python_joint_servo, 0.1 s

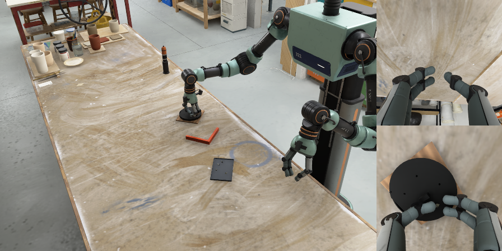R joints 18 29 71 28 -91 -112, 497 -456 28, 0 0 -100, -23 97 0, 12, tips 0 -15 130, 12 14 130, -12 14 130. L joints 11 31 120 26 -107 -67, 499 359 227, 36 10 -93, -18 98 4, 17, tips 0 18 146, 12 -16 146, -12 -16 146. Torso joints 752. Base. Camera 1213 1050 1108, -34 -75 -57, -89 45 -6
right.servo_j([0.313, 0.507, 1.241, 0.484, -1.588, -1.963])
right.gripper.move(0.012)
right.move_thumb(0.000, -0.015, 0.130)
right.move_index(0.012, 0.014, 0.130)
right.move_middle(-0.012, 0.014, 0.130)
left.servo_j([0.199, 0.541, 2.091, 0.453, -1.872, -1.175])
left.gripper.move(0.017)
left.move_thumb(0.000, 0.018, 0.146)
left.move_index(0.012, -0.016, 0.146)
left.move_middle(-0.012, -0.016, 0.146)
torso.move(0.752)
base.move(0.000, 0.000, 0.000)

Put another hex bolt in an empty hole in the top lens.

right.servo_j([0.318, 0.497, 1.235, 0.474, -1.587, -1.964])
right.move_thumb(0.000, -0.015, 0.129)
left.move_index(0.012, -0.015, 0.146)
